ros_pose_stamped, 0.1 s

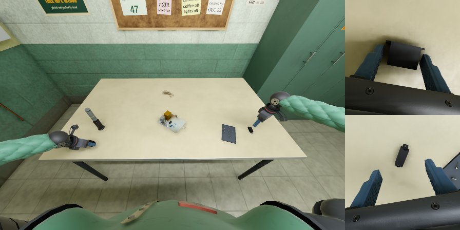R 625 -600 104, 0 1 -100, -51 86 0, 70. L 526 560 19, 38 -8 -92, -20 -98 0, 60. Base. Head -1 47. Camera 137 -1 726, 67 -1 -74, -1 -100 0
right_pose: {position: {x: 0.6253, y: -0.5998, z: 0.1043}, orientation: {x: -0.263, y: 0.965, z: 0.003, w: 0.003}}
right_gripper: {position: 0.0700}
left_pose: {position: {x: 0.5262, y: 0.5596, z: 0.0187}, orientation: {x: 0.975, y: -0.100, z: 0.199, w: 0.021}}
left_gripper: {position: 0.0599}
base: {forward: 0.0000, left: 0.0000, turn_left: 0.000}
head: {pan: -0.011, tilt: 0.825}

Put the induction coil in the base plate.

right_pose: {position: {x: 0.6254, y: -0.5997, z: 0.1042}, orientation: {x: -0.263, y: 0.965, z: 0.003, w: 0.003}}
left_pose: {position: {x: 0.5263, y: 0.5597, z: 0.0188}, orientation: {x: 0.975, y: -0.100, z: 0.199, w: 0.021}}
left_gripper: {position: 0.0199}
